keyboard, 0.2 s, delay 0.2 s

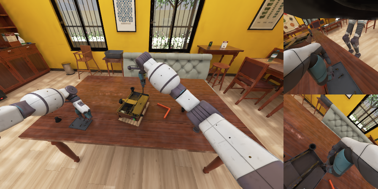R 12 427 696, 9 99 -6, 0 6 100, 22, tips 21 31 152, 34 75 153, 8 73 154. L -442 624 459, 1 96 -28, -96 9 28, 2, tips 24 -42 133, 27 -74 136, 9 -55 92. Base. Head 0 38. Camera 663, 0 62 79, 100 0 0

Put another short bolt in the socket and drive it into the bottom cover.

R> x15 L> f2 x1
